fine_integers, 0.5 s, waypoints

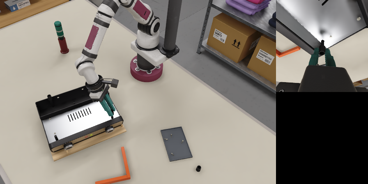R 344 154 105, -17 30 -94, -87 -50 0, 15. Camera 692 695 970, -44 -48 -76, -75 66 1
34388,15419,10484,-25319,14670,4532,1546

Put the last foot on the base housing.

34460,15366,10288,-25410,14731,4447,3046
